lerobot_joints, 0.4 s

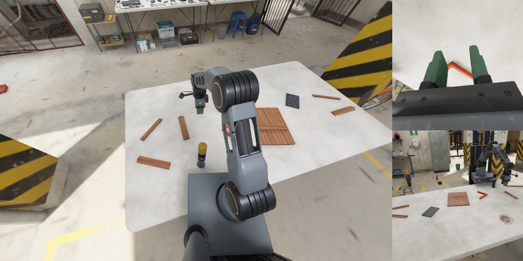R joints -15 40 86 0 60 102, 547 126 149, -10 -4 -99, 99 5 -10, 37. Torso joints 478. Base. Camera 10 164 733, 55 -2 -83, -3 -100 0
{"j1.pos": -14.7, "j2.pos": 39.5, "j3.pos": 85.9, "j4.pos": -0.2, "j5.pos": 60.3, "j6.pos": 102.2, "grip.pos": 39, "t1.pos": 478.5, "forward.pos": 0.0, "left.pos": 0.0, "turn_left.pos": 0.0}

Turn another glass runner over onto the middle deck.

{"j1.pos": -15.5, "j2.pos": 42.2, "j3.pos": 83.0, "j4.pos": 4.7, "j5.pos": 64.7, "j6.pos": 83.1, "grip.pos": 24, "t1.pos": 478.5, "forward.pos": 0.0, "left.pos": 0.0, "turn_left.pos": 0.0}
